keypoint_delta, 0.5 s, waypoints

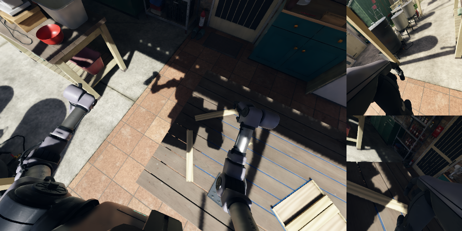R 373 685 279, -1 100 0, 4 0 100, 30, tips 16 15 108, 24 77 110, 5 44 74, -11 40 66, -27 37 59. L -560 731 321, 11 99 9, 95 -13 28, 30, tips 15 -16 109, 24 -77 110, 5 -44 74, -11 -40 66, -27 -38 60. Base. Head 20 69. Camera 1586, 0 93 36, 100 0 0

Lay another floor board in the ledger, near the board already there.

R441569549500500495500500504t500500500i500500500m500500500r500500500l500500500 L548479520500502476505499512t500500500i500500500m500500500r500500500l500499500 B500500500
